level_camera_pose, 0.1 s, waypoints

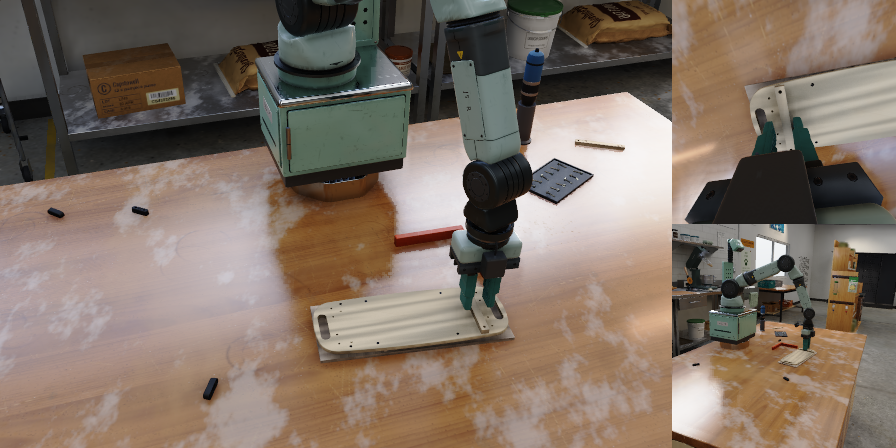R 227 741 810, 0 100 -1, -99 0 -17, 27. Camera 1541, 0 59 81, 100 0 0
R557685452500600499401500483027

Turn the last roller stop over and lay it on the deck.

R564680460500600499403500476022
